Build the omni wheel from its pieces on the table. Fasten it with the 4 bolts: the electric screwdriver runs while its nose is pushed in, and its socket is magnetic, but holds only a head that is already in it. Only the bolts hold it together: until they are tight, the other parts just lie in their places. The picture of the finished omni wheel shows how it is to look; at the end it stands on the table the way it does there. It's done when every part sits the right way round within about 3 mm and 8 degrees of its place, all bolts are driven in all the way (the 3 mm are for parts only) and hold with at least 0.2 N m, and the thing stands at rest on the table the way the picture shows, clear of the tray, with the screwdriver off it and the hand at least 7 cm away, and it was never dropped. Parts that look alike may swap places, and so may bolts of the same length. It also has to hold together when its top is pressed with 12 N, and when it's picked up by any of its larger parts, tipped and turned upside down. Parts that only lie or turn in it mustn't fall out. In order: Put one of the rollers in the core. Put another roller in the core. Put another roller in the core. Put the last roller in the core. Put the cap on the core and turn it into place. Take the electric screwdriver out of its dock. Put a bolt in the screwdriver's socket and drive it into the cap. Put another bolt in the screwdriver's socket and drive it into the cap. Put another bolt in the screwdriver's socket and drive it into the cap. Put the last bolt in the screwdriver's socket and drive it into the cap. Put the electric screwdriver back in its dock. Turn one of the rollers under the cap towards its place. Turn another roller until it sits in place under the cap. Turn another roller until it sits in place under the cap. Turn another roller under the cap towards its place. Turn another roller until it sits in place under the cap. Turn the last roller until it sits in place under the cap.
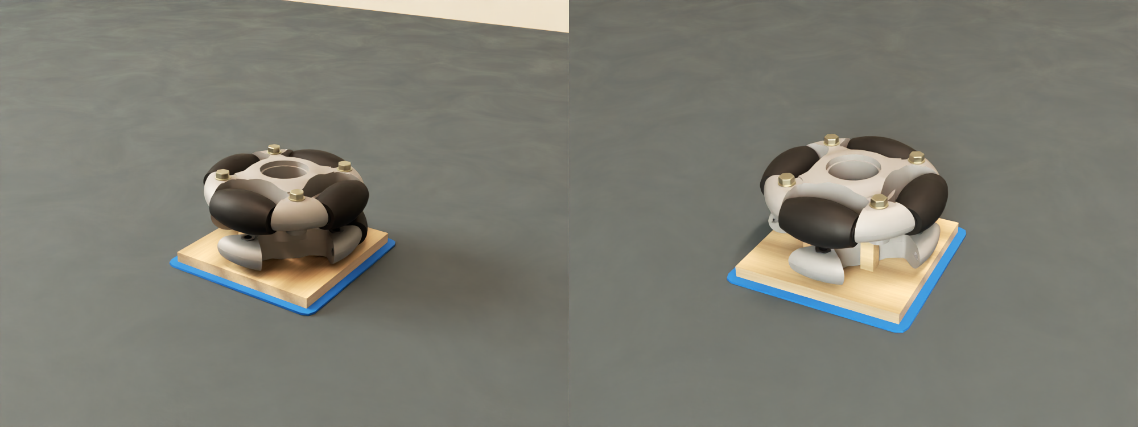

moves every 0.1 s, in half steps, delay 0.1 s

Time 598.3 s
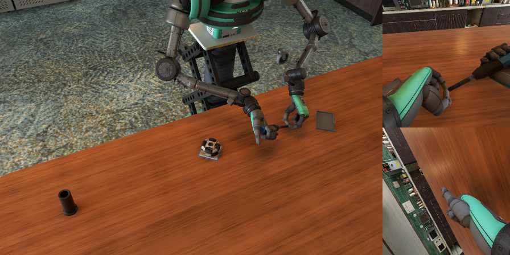C545 R581732477564459436491579440000t565595580i522543576m505542575r489539572l471550576e478717551 L603758509457584467439499579000t517460606i519448608m506455563r490457556l478458551e646707621

R490496497
L500498500t501494497
Lt501497499i502507494m500500501
Lt500498499i501505496m500501503r500501502l501501502
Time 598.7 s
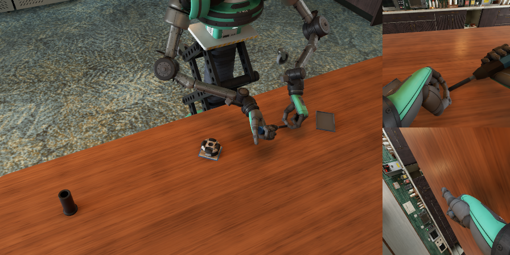C545 R580731476563458435491580440000t565595580i522543576m505542575r489539572l471550576e477717551 L602757508456584467439499579000t518461606i519449608m506455563r490457556l478458551e646707620

Lm500501504r500501503l501501503
Lm500501504r500501504l501501503
L500502502t500498500i501503498m500500501r500500501l500500501
R502498500 Lt500499500i500501500m500500498r500500498l500500498
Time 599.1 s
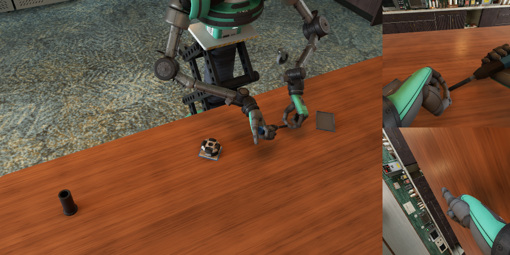C545 R579731476563458435491580440000t565595580i522543576m505542575r489539572l471550576e477717551 L602757508457584467439499579000t518461606i519449608m507456567r490458560l479460554e646707620

Lt500501500i500499500m500500498r500500498l500500498
R502498502 Lt500502500i500498500m500500498
Lt500503500i500497500m500499499r500499499l500499499
Lt500503500i499497500
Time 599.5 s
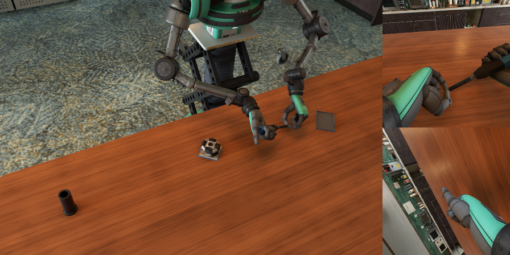C545 R580731476563458435491580440000t565595580i522543576m505542575r489539572l471550576e477717551 L603758508457584467439499579000t518463606i519447608m507456564r490458558l478459552e646707620

Lt500505500i499493500m500500503r500500502l500500502
Lt500503500m500501506r500502505l501503503
R500500500502500500500 Lt500501500m500501506r500501504l501502505
R498498498 L500498500i500499500m500500506r500500504l500501503
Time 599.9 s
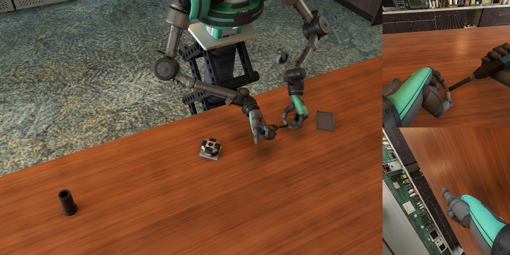C545 R580731477563458435491580440000t565595580i522543576m505542575r489539572l471550576e477717551 L602758508457584467439499579003t518467606i518441608m507456568r490459560l479461554e646707620

R496496497 Lm500500505r499499503l500500502
R494496497 Lm500500502r500500502l500500502
R493496495 Lm500500502r500500502
R491494495 Ll500500502
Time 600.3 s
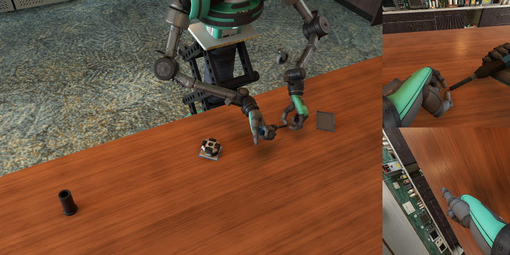C545 R579731476563459435491580441000t565595580i522543576m505542575r489539572l471550576e477716551 L602758508457584467439499579002t518466606i518440608m507457573r490458564l479461557e646707620

R489492493 Lr500501501
R487492492 Lr500501501l500500502
R489490491
Lr500501501
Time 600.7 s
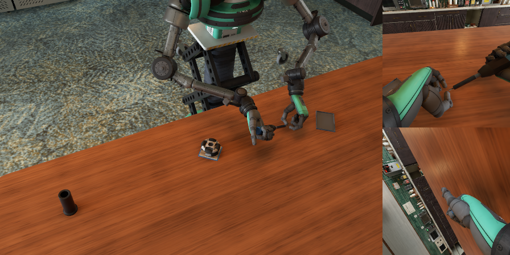C545 R576730474563459435491580441000t565595580i522543576m505542575r489539572l471550576e474715550 L602758508457584467439499579002t518466606i518440608m507457574r490459565l478461559e646707620

hold
R500498500
hold
hold
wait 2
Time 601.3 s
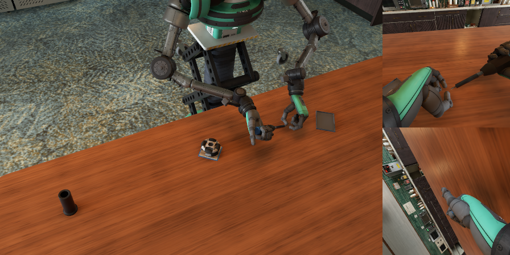C545 R576730474563459435491580441000t565595580i522543576m505542575r489539572l471550576e474715550 L603758508457584467439499579002t518466606i518440608m507457574r490460566l478461560e646707620

hold
hold
hold
hold
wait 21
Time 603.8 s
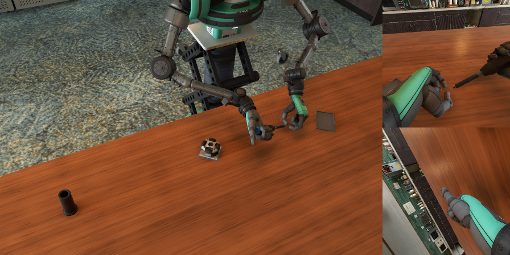C545 R576730474563459435491580441000t565595580i522543576m505542575r489539572l471550576e474715550 L603758508457584467439499579002t518466606i518440608m507457574r490460566l478461560e646707620

hold
hold
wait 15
R494494501499500504500
R478484503494502513500
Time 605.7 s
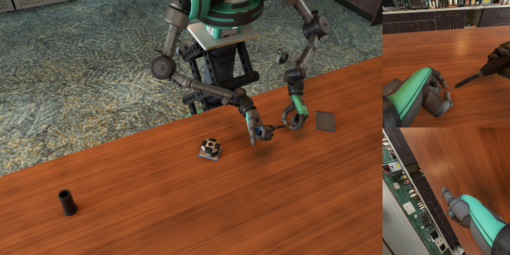C545 R576729474564459435490579440000t565595580i522543576m505542575r489539572l471550576e474715550 L603758508457584467439499579002t518466606i518440608m507457574r490460566l478461560e646707620

R460472505487504526500e462478489
R442456506479508537500
R434446505473508542500 L492498499
R430444507471508544500 L477494493498502502500
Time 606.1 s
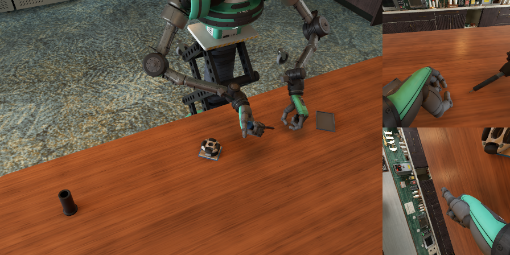C545 R565722475570466438470565430000t565595580i522543576m505542575r489539572l471550576e464709548 L602758508457584467439499579002t518466606i518440608m507457574r490460566l478461560e646707620

R428444507472510546500 L454492490499506504500t500501500i500499500
R426444508474510546500e438440492 L431490485497508504500
R426444508474508546500 L415486481497510506500t500502500i500498500
R429446509471508544500 L409484480497510506500e465514462
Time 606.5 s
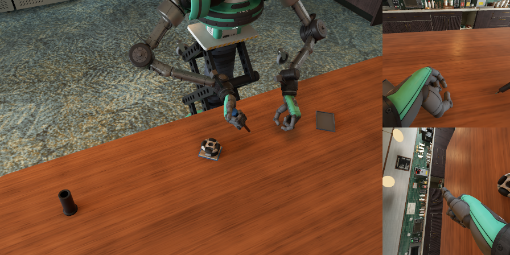C545 R550711477576479439448536423000t565595580i522543576m505542575r489539572l471550576e450696547 L589755505452582468443499582004t518467606i518439608m507456574r490460566l478461560e641710615

R433448511471508544500 L409484480495510507500t500502500i500498500
R435450509472510546500 L409484482495510507500t500502500
R442460508473508542500 L409484482497510506500t499502500i499498499
R454490506480506531500 L409484482497510506500e457508461
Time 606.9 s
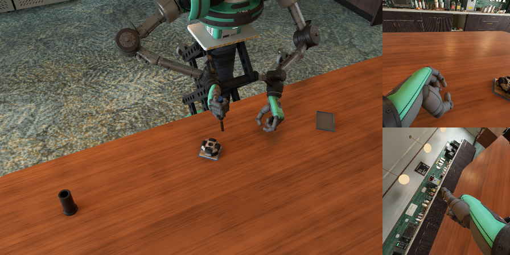C545 R536701479577491437437502422000t565595580i522543576m505542575r489539572l471550576e440681547 L569752501445578470450498586007t518469606i518437608m507456574r490460566l478461560e632713607

R468516504486504520500 L411486481495510507500t500502500i499498500
R482530502 L411486479495510509500
R494530501 L409488482495510509500t500502500i500498500e449504464
L409488482495510507500t500502500
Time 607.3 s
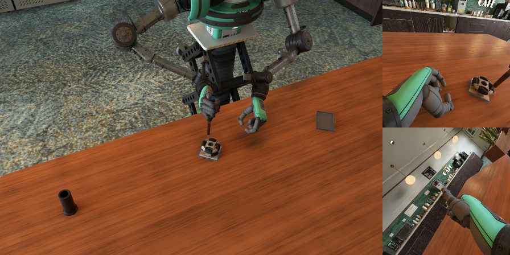C545 R532707479577494436436492423000t565595580i522543576m505542575r489539572l471550576e439681548 L549749496439574472457498590010t517471606i517435608m507456574r490460566l478461560e621714600

R500504502500500502500 L413492481495510507500i500498500
L421502480497508504500
L435512482499504504500
R500498500 L454518486e463494481
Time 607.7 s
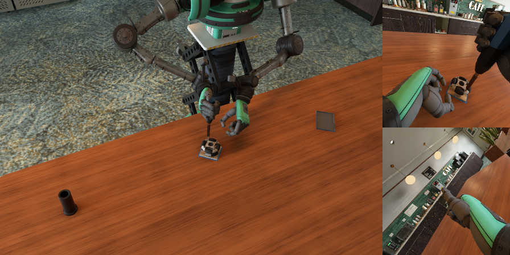C545 R532707479577494436436491423000t565595580i522543576m505542575r489539572l471550576e439681548 L532750492435571474462499593012t517472606i517433608m507456574r490460566l478461560e609714593

L475518491
L489510495
hold
hold
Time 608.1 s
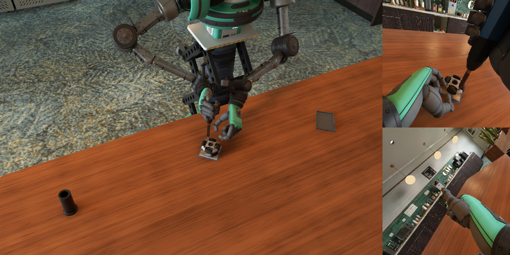C545 R532707479577494436436491423000t565595580i522543576m505542575r489539572l471550576e439681548 L528752491434571474462499592012t517472606i517433608m507456574r490460566l478461560e606714591

hold
hold
hold
hold
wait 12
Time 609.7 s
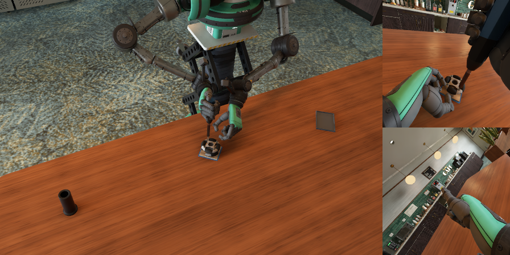C545 R532707479577494436436491423000t565595580i522543576m505542575r489539572l471550576e439681548 L528752491434571474462499592012t517472606i517433608m507456574r490460566l478461560e606714592

hold
hold
hold
hold
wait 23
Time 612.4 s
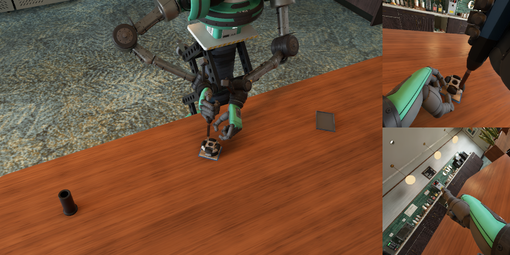C545 R532707479577494436436491423000t565595580i522543576m505542575r489539572l471550576e439681548 L528752491434571474462499592012t517472606i517433608m507456574r490460566l478461560e606714592

hold
hold
hold
hold
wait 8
